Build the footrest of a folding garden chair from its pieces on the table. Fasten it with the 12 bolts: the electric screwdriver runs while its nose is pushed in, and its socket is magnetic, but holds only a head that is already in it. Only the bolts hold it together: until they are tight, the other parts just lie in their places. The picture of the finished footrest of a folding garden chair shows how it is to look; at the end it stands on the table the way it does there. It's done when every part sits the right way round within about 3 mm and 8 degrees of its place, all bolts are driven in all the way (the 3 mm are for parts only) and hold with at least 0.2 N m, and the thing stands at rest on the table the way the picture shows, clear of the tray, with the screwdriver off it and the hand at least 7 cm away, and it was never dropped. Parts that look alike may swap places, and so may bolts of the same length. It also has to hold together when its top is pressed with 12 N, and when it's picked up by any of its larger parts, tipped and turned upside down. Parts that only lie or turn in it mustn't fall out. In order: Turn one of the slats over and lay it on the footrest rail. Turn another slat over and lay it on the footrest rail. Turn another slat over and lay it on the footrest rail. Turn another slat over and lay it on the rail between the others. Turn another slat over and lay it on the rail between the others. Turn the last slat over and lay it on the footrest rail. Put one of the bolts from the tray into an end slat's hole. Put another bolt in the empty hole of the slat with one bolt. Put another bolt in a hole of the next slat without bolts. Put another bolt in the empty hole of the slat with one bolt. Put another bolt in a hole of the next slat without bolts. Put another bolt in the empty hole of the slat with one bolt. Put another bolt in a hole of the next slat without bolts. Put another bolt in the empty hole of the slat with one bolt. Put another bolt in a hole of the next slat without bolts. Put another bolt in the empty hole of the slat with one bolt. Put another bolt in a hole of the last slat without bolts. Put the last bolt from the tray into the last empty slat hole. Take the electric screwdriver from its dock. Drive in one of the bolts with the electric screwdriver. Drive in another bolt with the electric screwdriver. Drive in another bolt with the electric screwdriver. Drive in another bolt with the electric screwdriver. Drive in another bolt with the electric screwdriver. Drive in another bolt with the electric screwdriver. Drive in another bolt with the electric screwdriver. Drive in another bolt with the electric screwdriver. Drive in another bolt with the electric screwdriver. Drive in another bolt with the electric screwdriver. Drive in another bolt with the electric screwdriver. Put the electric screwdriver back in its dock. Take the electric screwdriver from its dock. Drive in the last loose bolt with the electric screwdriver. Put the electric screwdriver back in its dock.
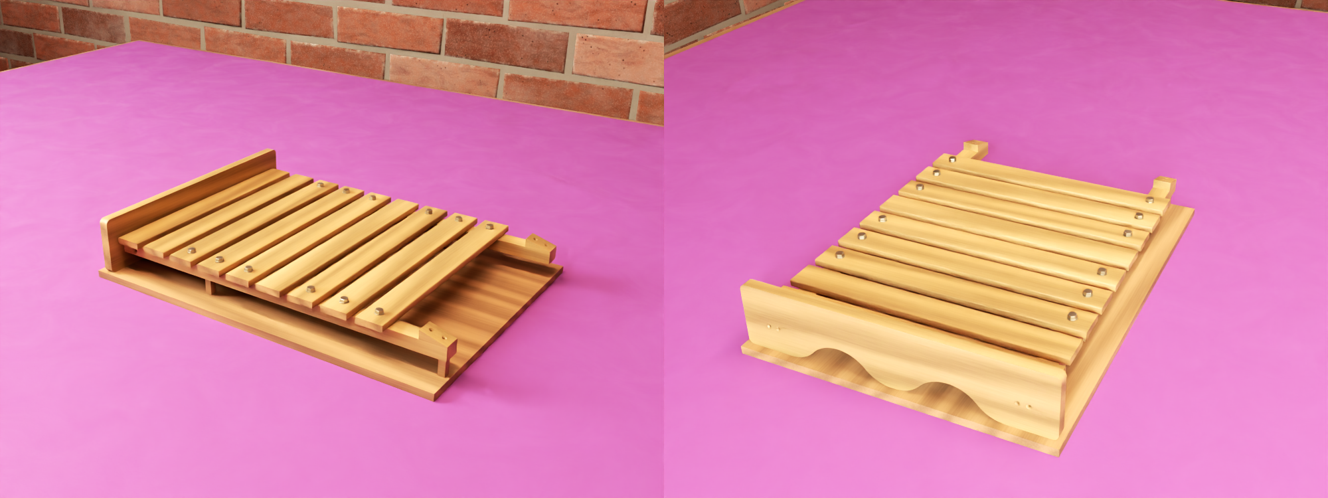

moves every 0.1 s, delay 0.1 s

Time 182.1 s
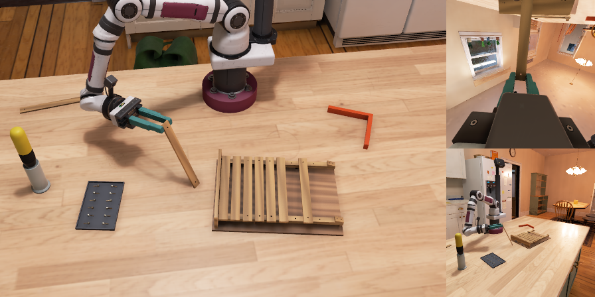C548 R465704456583489446555501584022

R484511510509500514500
R483512510510500515500
R483513510510500516500
R483514510510500516500
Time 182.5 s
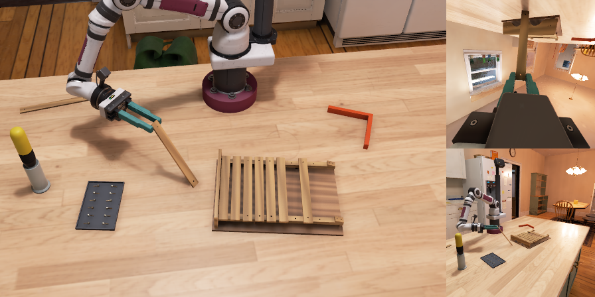C548 R458708460583512446554501584022

R484514510510500516500
R485514510510500517500
R486515509511500517500
R487516508511500516500
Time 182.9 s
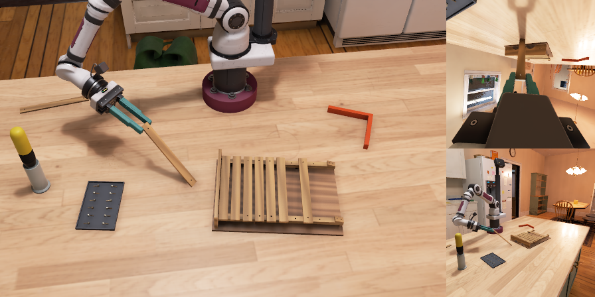C548 R451715465577539450554501584022

R488516507510500516500
R490516507510500516500
R491516507510500516500
R492517506510500517500
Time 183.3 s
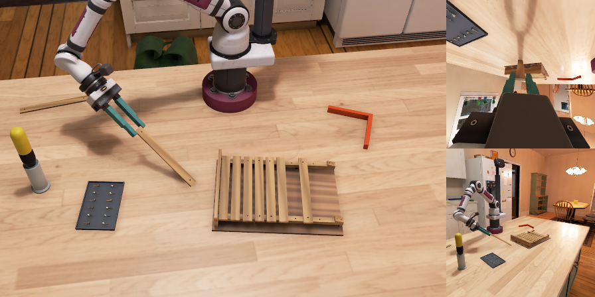C548 R445722468565563458554501584022

R492518505511500517500
R493518505511500516500
R493518505510500516500
R494518504510500516500
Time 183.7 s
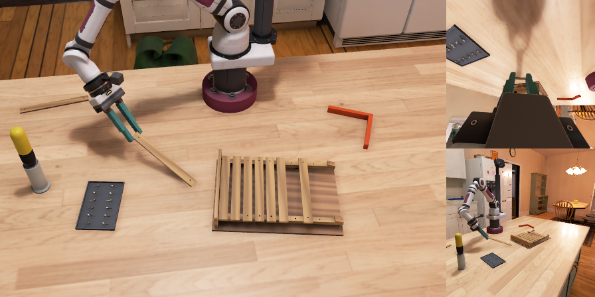C548 R442730471547583469554500584022

R495519503511500516500
R495519503511500516500
R496518503510500515500
R497516502508500514500
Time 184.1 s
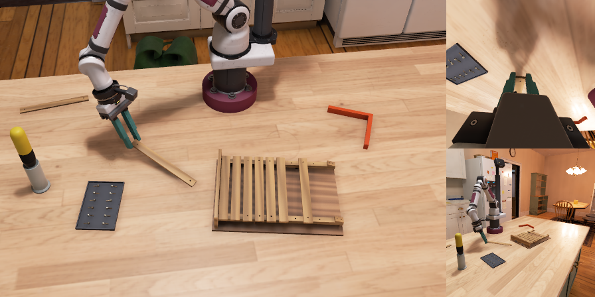C548 R439739472526595483554500584022

R498514501507500513500
R498511500506500510500
R498509500505500508500
R499509501505500506500
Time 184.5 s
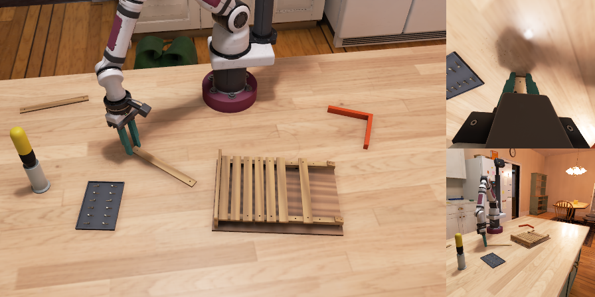C548 R438745473508600494554500584022

R500507501504499505500
R500505500502500504500
R500503499501500503512
R500502500501500502500
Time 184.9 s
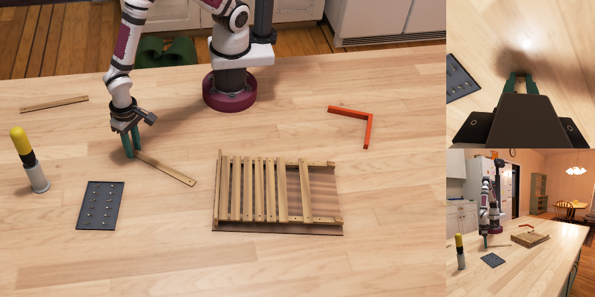C548 R438748473500600500554500584022

hold
R500500500
hold
hold
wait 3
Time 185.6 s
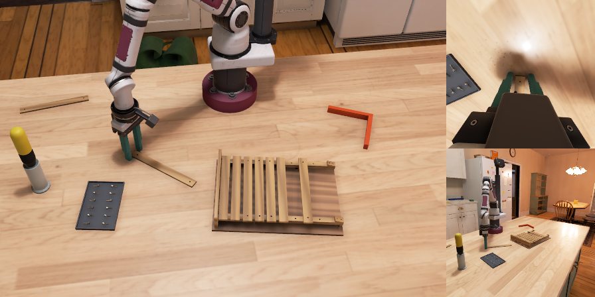C548 R438748473499600501554500584034

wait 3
R500498500
R500495500
R501490500
R502484499
R506481496
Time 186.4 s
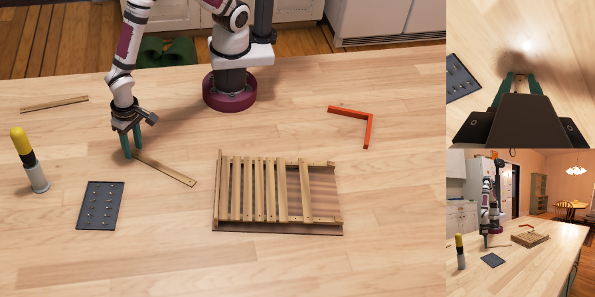C548 R438746473499600501554500584034

R512484492
R519489487
R526493483
R530495481
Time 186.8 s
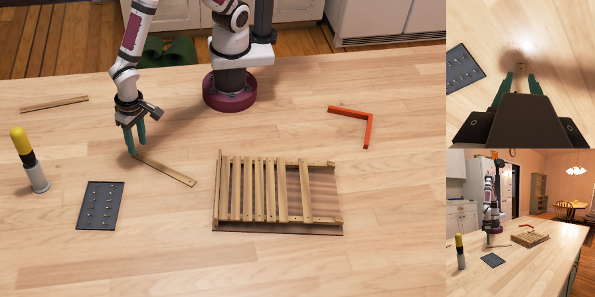C548 R443739470498600501554500584034

R529496482
R525498484
R521503486
R517509489
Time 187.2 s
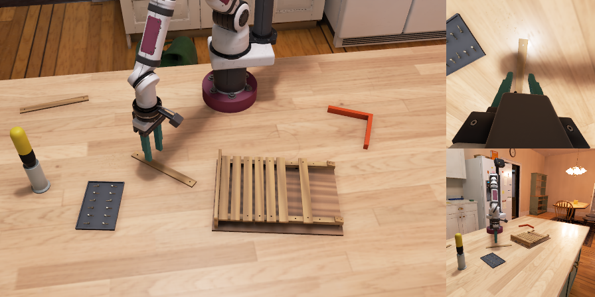C548 R455737462498600501554500584034

R511514493
R505515497
R502511499
R500506500
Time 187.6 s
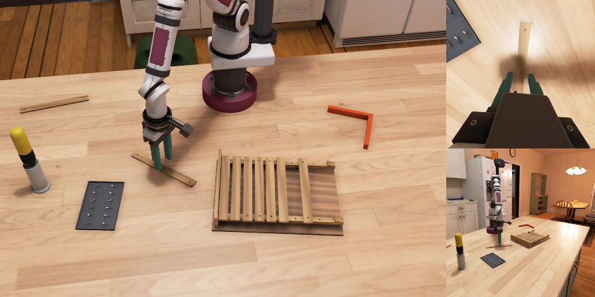C548 R460743458498600501554500584034

hold
hold
hold
hold
hold
